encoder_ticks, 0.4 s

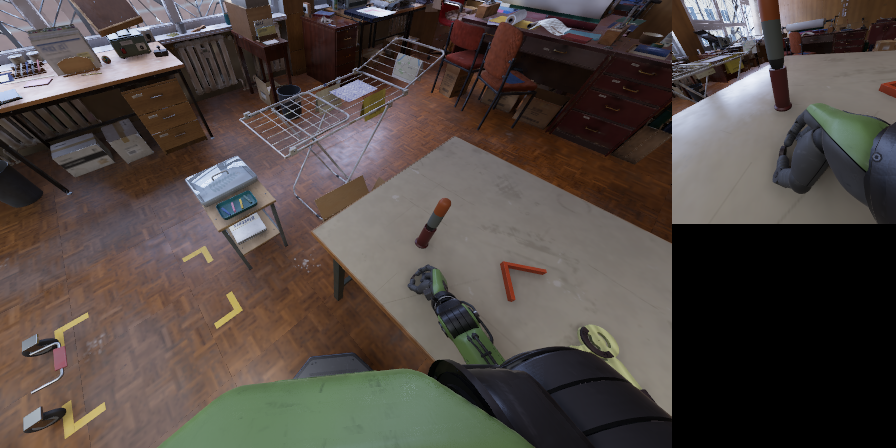R joints -30 29 111 -30 87, 391 -282 770, 46 44 -77, 69 -72 0, 8, tips 17 31 107, 18 63 107, 7 45 63, -10 43 56. Torso joints 721. Base. Head -5 54. Camera 123 -7 1467, 59 -5 -81, -9 -100 0
1710,2382,3307,1704,3035,8,17,31,107,18,63,107,7,45,63,-10,43,56,721,0,0,2048,1992,2661

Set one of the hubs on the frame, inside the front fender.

1712,2381,3298,1713,3037,0,18,38,103,19,58,105,7,45,63,-10,42,56,721,0,0,2048,1992,2661
